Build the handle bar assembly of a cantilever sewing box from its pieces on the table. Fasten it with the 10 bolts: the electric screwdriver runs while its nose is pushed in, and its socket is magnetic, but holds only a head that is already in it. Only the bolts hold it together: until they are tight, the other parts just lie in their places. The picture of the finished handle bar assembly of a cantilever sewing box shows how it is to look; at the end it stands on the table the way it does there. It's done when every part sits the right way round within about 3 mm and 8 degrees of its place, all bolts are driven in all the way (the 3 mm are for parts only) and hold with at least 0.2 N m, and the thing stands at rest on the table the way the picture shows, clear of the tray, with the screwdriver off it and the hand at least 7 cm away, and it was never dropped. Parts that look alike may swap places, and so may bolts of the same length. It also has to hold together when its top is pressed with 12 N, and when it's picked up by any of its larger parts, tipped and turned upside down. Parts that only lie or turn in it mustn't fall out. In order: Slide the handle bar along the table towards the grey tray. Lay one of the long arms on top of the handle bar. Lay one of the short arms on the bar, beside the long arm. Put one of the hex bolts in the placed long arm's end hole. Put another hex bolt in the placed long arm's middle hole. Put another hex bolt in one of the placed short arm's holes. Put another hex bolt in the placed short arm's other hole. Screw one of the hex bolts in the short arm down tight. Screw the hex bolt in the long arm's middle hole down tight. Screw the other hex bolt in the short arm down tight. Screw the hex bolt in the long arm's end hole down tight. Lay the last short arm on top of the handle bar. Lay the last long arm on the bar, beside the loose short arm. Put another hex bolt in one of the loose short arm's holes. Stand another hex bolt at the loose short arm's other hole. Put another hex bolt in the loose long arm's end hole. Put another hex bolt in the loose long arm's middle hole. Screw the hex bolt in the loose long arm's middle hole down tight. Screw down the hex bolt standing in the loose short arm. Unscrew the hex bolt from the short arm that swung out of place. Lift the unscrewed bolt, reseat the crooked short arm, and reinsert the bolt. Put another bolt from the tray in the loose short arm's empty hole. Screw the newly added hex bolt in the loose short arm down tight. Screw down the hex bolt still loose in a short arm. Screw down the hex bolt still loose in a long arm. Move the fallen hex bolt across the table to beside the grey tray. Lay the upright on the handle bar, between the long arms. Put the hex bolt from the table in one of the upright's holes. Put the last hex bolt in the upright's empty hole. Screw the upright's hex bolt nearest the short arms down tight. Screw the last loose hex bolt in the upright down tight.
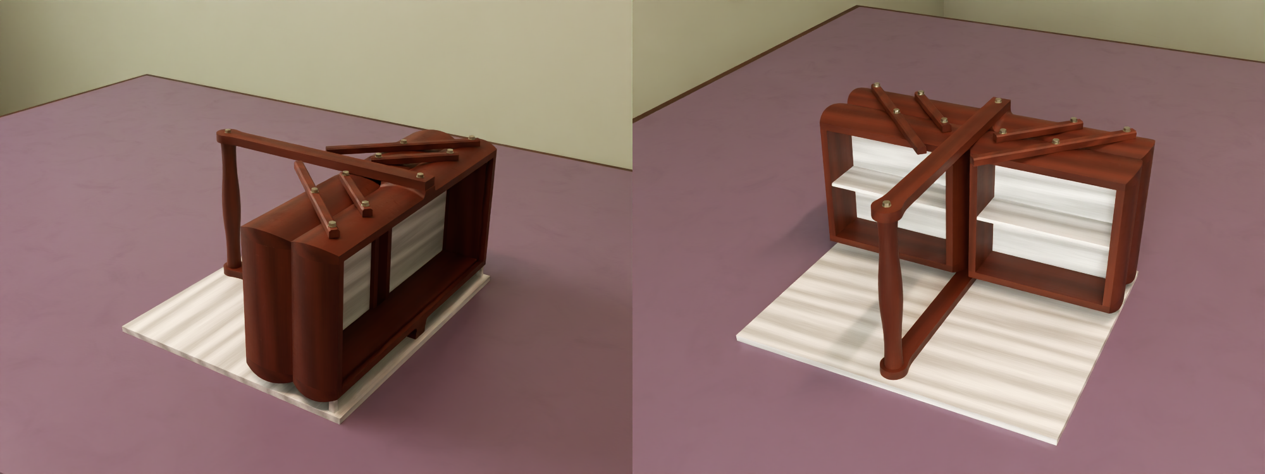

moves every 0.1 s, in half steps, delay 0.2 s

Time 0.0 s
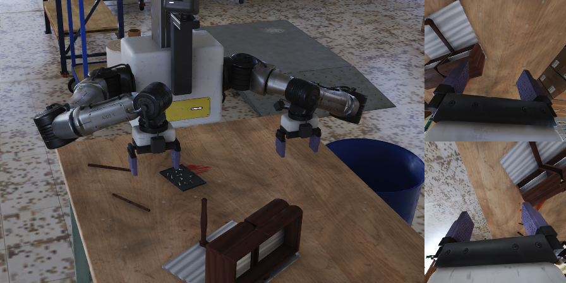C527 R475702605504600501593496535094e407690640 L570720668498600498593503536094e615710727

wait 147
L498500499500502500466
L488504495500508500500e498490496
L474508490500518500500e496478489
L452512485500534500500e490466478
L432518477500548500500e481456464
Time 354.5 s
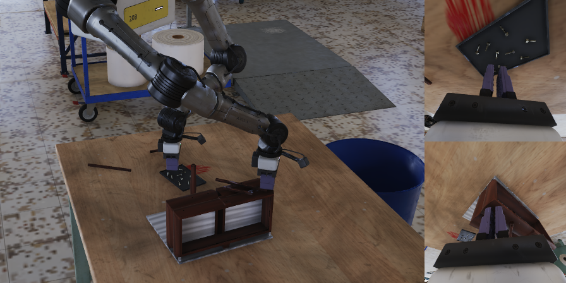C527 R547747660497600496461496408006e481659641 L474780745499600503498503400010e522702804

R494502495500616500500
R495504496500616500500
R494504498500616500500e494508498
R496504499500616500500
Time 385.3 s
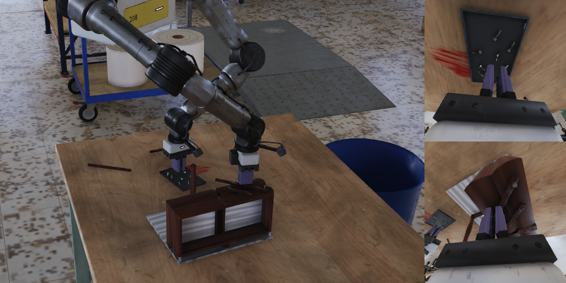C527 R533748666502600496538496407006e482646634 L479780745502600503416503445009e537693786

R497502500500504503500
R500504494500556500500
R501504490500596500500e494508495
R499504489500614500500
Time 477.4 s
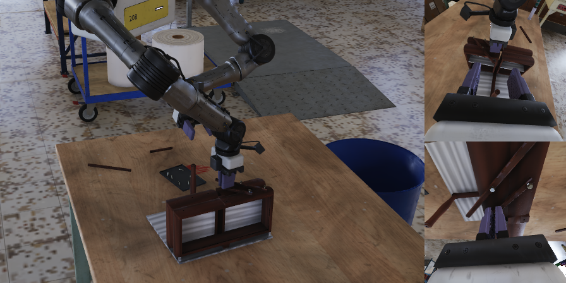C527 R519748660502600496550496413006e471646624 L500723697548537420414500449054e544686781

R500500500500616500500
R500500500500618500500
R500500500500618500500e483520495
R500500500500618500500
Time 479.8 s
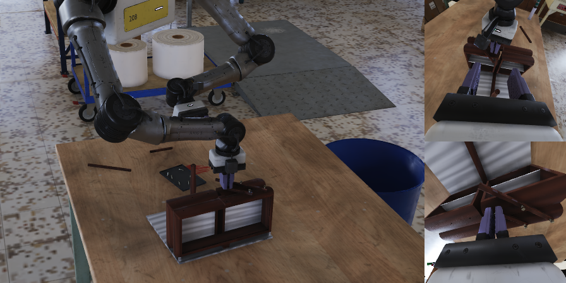C527 R521748661504600500599496510006e447680630 L500723698547537420414500449054e544686781

R501500498500618500500
R500500500500582500515
R500500500498492499504
R500500500498414499500
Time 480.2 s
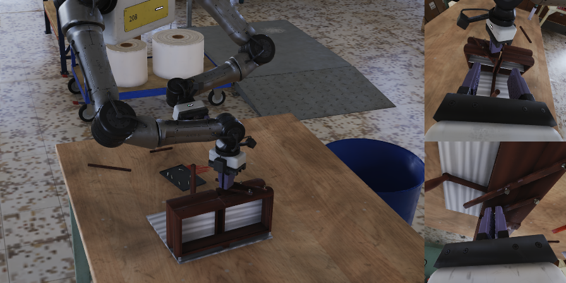C527 R520748660502600497569497428006e443686635 L500723698548537420414500449054e544686781

R500500500500384500500
R500500500502382501500
R500500497500382500500
R501500498500382500500e520466477
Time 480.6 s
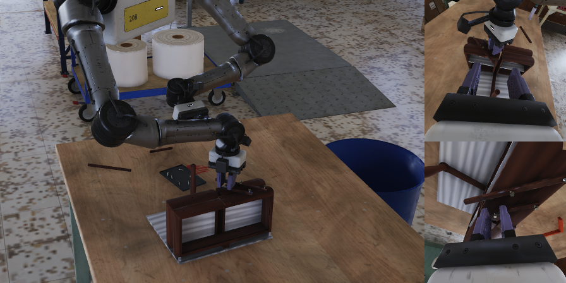C527 R521748661504600499600496494011e446681631 L500723697548537420414500449054e544686781

R500500500500382500500
R500500500500382500500
R499500502502384501500e520468486
R500500500502384501500
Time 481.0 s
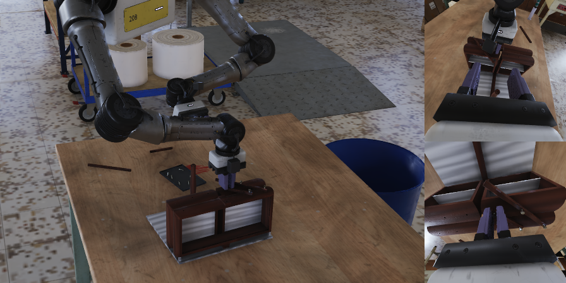C527 R521748662504600502567496574010e450675627 L500723697548537420414500449054e544686781

R501498498500382500500
R500500500500382500500e521470489
R500500500500382500500
R502500501500384500500
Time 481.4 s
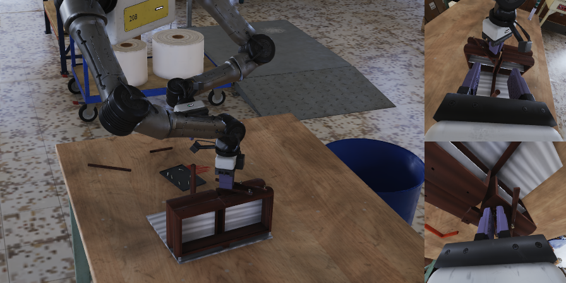C527 R520748664501600504497496600010e454668624 L500723697548537420414500449054e544686781

R502500501500384500500
R500500500500382500500e524470494
R498500499500382500500
R500498500500382500500
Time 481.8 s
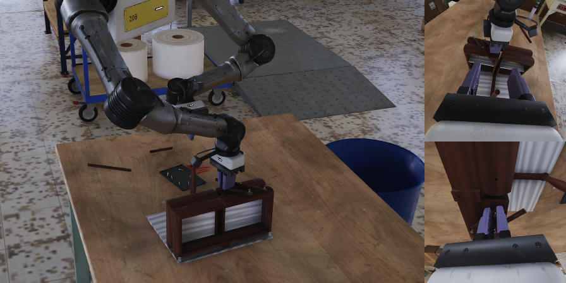C527 R518748664497600503415496552010e458662623 L500723697547537420414500449054e544686781

R499500502500382500500
R500500500500382500500e524470500
R500500500500384500500
R501498498500382500500
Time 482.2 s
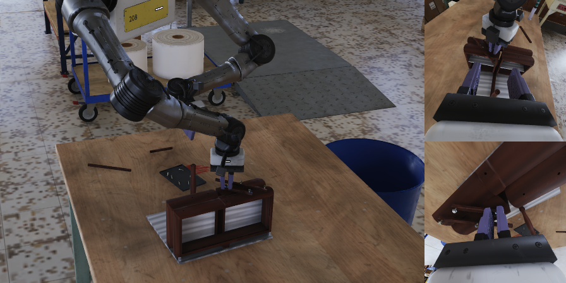C527 R517748662496600500406496467010e463656622 L500723697548537420414500449054e544686781

R500500500500382500500
R500500500500384500500e521474503
R500500500500382500500
R500498500500382500490
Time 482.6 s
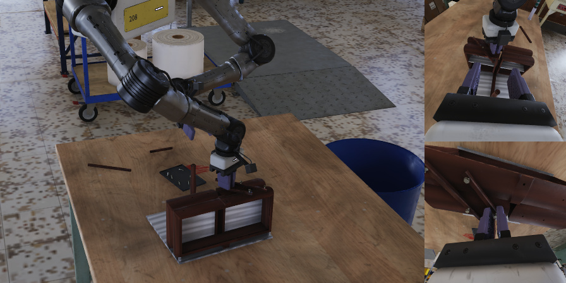C527 R518748661498600497465496406010e467651623 L500723697547537420414500449054e544686781

R499498502500382500500
R500498500500400500500e519478506
R500500500500446500500
hold
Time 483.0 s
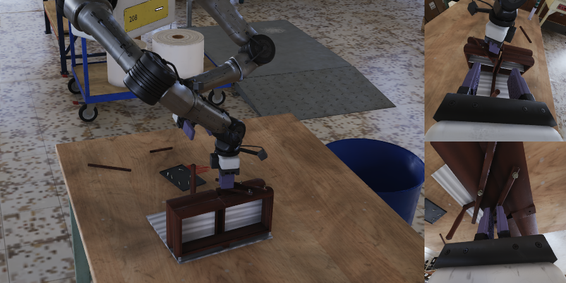C527 R519748660501600496540496408010e471646624 L500723697548537420414500449054e544686781

hold
hold
hold
hold
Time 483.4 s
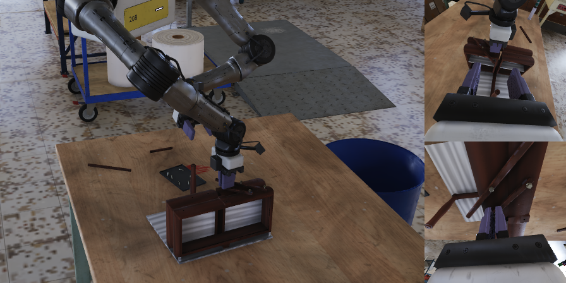C527 R519748660502600496553496415006e471646624 L500723697548537420414500449054e544686781

hold
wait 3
R500500500500510500500
R500500500500554500500
R500500500500596500500
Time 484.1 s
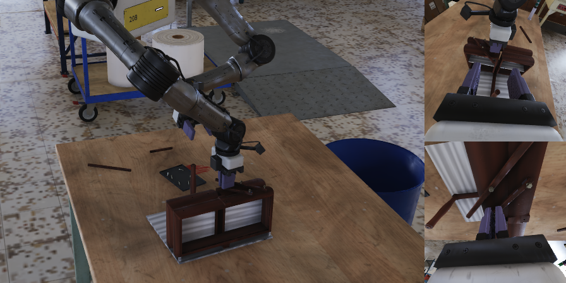C527 R519748660502600496545496411006e471646624 L500723697548537420414500449054e544686781

R500500500500614500500e483520495
R499500502500618500500
R499502502500616500500
R500500503500618500500e481522497
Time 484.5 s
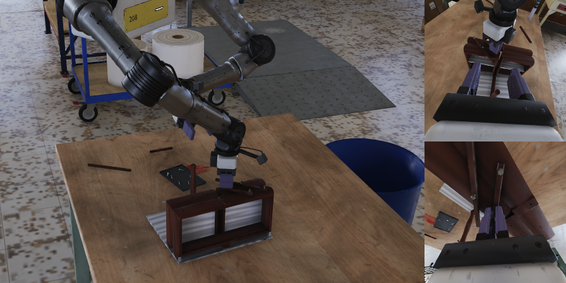C527 R518748661498600496463496407006e467650623 L500723697548537420414500449054e544686781

R500500503503618500500
R500500503503616500500
R500500503500616500500e482524500
R500502503500618500500
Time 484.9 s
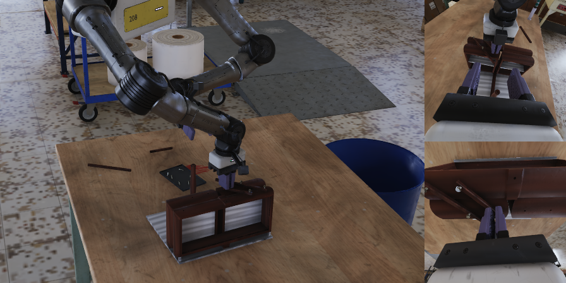C527 R517748662496600499409497459006e463656622 L500723697547537420414500449054e544686781

R500502503501618498500
R500502503501618498500e482524503
R500500503502618501500
R500500503502616501500
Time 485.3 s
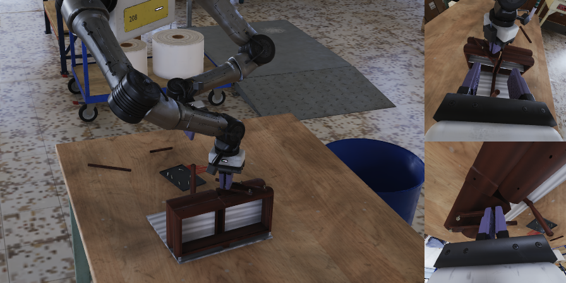C527 R518748663498600502416497554006e459661622 L500723697548537420414500449054e544686781

R502500501501616498500
R502500501501618498500
R502500501500618500500e484526510
R502500501500618500500
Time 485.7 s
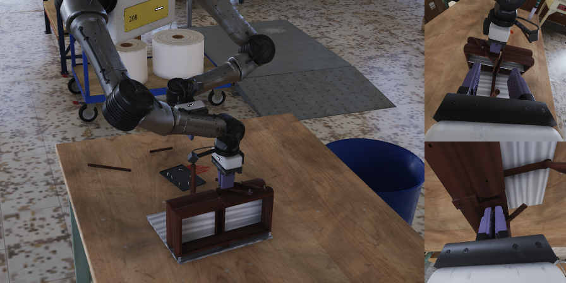C527 R519748664500600504478496597006e454668624 L500723697547537420414500449054e544686781

R502500501500616500500
R500500500501618498500e481528513
R500500500501618498500
R501500498500618500500
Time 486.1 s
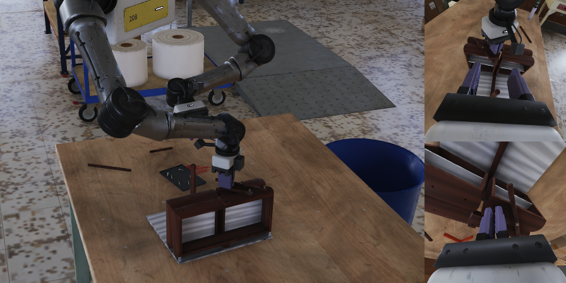C527 R521748663503600503561496579006e450674626 L500723697548537420414500449054e544686781

R503500500500616500500e484530518
R500500500500616500500
R500500500500618500500
R500500500500618500500e483530522
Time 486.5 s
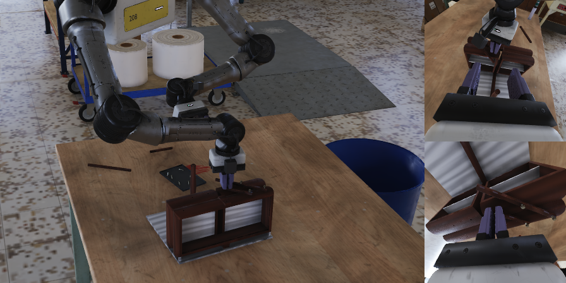C527 R521748661504600500600496503006e446680630 L500723697547537420414500449054e544686781

R500502500500616500500
R500502500500594500514
R498502499500510500504
R498502499500426500500
